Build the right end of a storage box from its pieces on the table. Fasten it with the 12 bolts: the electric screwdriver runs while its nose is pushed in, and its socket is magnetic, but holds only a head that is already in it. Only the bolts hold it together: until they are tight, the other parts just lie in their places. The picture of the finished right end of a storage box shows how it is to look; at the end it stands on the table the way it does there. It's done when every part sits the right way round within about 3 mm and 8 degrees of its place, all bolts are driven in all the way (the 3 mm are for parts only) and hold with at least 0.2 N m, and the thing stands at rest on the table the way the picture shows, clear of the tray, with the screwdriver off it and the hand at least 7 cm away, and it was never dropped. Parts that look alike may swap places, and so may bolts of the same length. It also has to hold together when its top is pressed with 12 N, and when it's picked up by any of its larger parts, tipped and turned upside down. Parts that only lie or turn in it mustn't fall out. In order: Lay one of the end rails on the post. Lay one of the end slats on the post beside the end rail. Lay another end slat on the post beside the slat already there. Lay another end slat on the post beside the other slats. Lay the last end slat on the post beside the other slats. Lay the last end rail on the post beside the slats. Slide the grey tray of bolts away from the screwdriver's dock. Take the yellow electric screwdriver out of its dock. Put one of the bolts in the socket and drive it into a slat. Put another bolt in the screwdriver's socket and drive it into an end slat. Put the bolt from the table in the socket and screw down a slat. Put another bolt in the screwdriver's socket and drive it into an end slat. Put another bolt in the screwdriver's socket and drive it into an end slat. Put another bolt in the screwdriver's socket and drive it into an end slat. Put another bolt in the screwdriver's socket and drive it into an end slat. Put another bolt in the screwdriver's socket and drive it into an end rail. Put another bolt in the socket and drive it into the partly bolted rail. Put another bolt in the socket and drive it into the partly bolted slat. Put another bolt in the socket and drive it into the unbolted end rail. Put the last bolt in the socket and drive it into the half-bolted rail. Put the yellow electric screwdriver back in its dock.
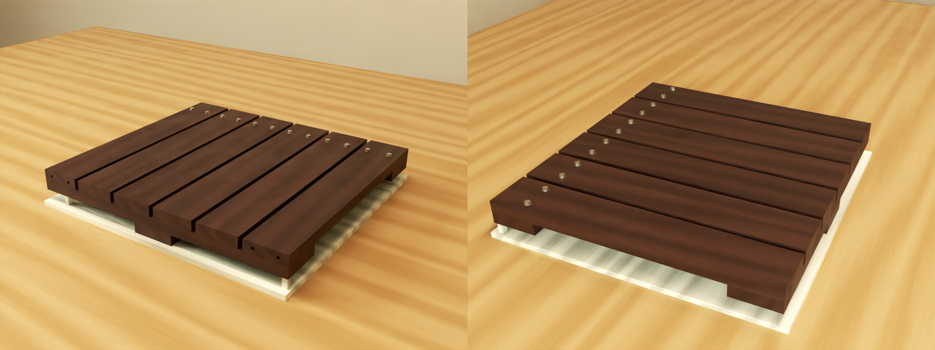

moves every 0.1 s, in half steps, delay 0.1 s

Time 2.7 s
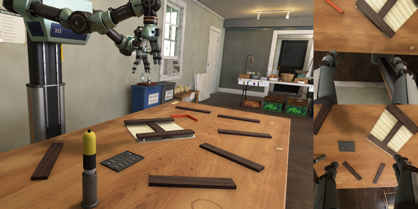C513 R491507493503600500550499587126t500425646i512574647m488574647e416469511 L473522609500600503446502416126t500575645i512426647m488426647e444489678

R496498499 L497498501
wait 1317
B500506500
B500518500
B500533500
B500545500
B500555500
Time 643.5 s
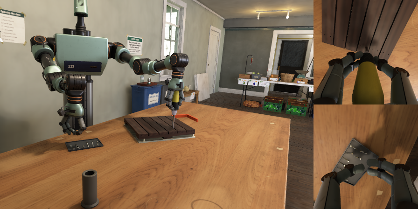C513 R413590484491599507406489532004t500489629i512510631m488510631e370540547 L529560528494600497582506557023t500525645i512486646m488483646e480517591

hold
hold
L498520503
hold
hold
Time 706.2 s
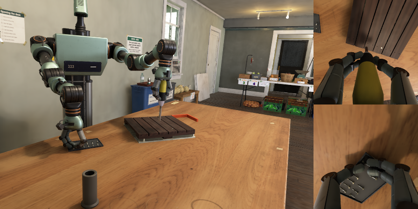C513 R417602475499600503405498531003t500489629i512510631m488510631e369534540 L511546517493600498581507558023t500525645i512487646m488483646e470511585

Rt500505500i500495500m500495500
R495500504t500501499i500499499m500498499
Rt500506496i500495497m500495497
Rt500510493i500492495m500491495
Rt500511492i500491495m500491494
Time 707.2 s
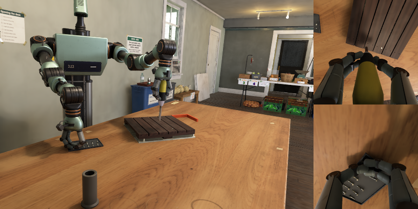C513 R417603475499600503405498531000t500497627i512504630m488502629e369534539 L511546517493600498581507558023t500525645i512487646m488483646e470511585

R497484505t500506496i500493496
R497470505t500505497i500494497m500496498
R495460504t500507496i500494496m500492496
R496454502i500494496
R498454503t500508495i500494496m500491495 Li500515493
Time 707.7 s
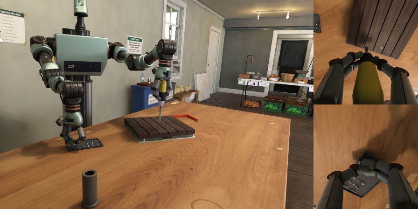C513 R417595475499600503405498531000t500500626i512499629m488503629e369535541 L511546517493600498581507558023t500525645i512487646m488483646e470511585

R499470502t500508495i500494496m500490495
hold
Rt500508495i500495496m500489495
Ri500495496m500489494
hold
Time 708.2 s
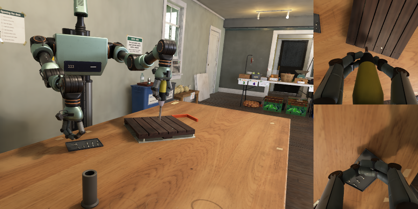C513 R417592475499600504405498531000t500501626i512497628m488503630e369535540 L511546517493600498581507558023t500525645i512487646m488483646e470511585

Rt500508494m500489494
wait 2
Rt500508495
Rm500489494
hold
Ri500495497
hold
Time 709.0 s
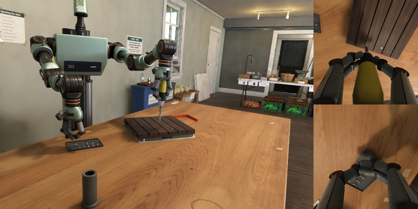C513 R417592475499600504405498531000t500502626i512496628m488502630e369535540 L511546517493600498581507558023t500525645i512487646m488483646e470511585

hold
Ri500496496
hold
hold
hold
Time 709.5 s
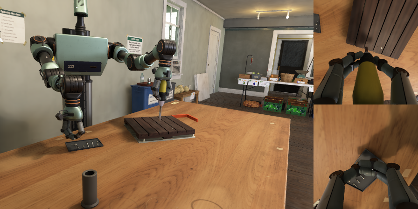C513 R417592475499600504405498531000t500502626i512494628m488502630e369535540 L511546517493600498581507558023t500525645i512487646m488483646e470511585

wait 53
Li500515494
hold
hold
hold
hold
hold
hold
hold
hold
hold
hold
hold
hold
hold
hold
R498494503
R498490503
R499482504
R499474504
R498472503
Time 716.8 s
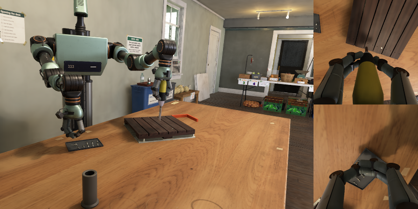C513 R417590475499600503405498531000t500502626i512494628m488502630e369535540 L511546517493600498581507558023t500525645i512487646m488483646e470511585

R497476505
R498484503
hold
Lt500478492
hold
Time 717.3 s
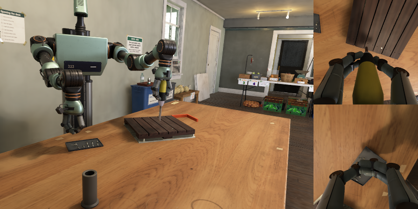C513 R417586475499600504405498531000t500502626i512494628m488502630e370534540 L511546517493600498581507558023t500525645i512487646m488483646e470511585

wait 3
B500502500
B499510500
B499525500
B498540499
B497552499
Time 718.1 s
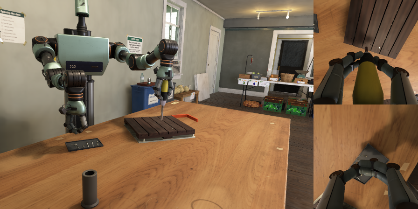C513 R423586479500600504405499531000t500502626i512494628m488502630e377534545 L517546521494600499581506558023t500525645i512487646m488483646e478511589

B496557500
B497558500
B497554500
B498544500
B498533500
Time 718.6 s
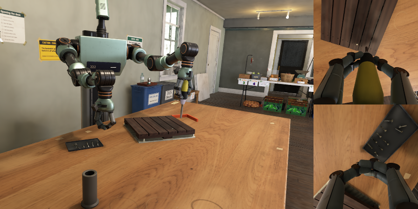C513 R448586494499600503405498531000t500502626i512494628m488502630e398534558 L542547536492600498581507558023t500525645i512487646m488483646e498511602

B499517500
hold
R490498501
hold
hold
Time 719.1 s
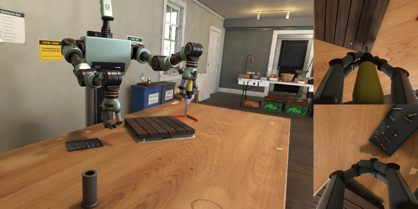C513 R452586497499600504405498531000t500502626i512494628m488502630e405534563 L546546539493600498581507558023t500525645i512487646m488483646e506511607

hold
hold
hold
hold
hold
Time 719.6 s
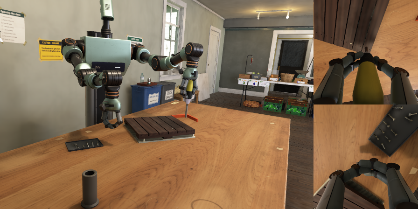C513 R453586497499600504405498531000t500502626i512494628m488502630e405534563 L547546539493600498581507558023t500525645i512487646m488483646e506511607

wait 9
Li500515493
hold
hold
hold
hold
R496498502500498500500
R490498501500488500500
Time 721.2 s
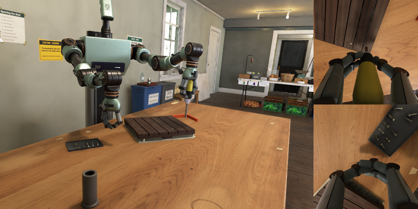C513 R452586497499600504405498531000t500502626i512494628m488502630e405534563 L547546539493600498581507558023t500525645i512487646m488483646e506511607

R482498495500474500500m500489494
R469498489500452500500t500503497i500501499m500493496
R457498486501432498500t500494501i500509502m500501499
R449500483501420498500t500488502i500510501m500508500
R446502481499412497500t500487503i500514503m500509501
